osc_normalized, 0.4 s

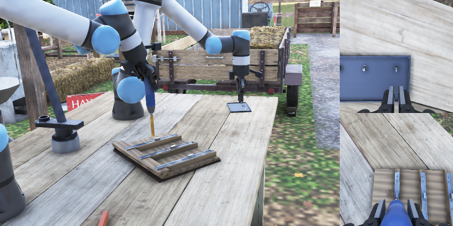R 331 56 244, 25 34 -91, 81 -59 0, 32. L 557 584 70, 0 -1 -100, 30 -95 1, 5. Camera 804 -1100 524, -32 90 -30, 95 32 -5

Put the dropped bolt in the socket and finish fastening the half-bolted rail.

[0.000, 0.000, 0.000, 0.000, 0.000, 0.000, 1.00, 0.018, 0.006, -0.063, 0.000, 0.000, 0.000, 0.82]
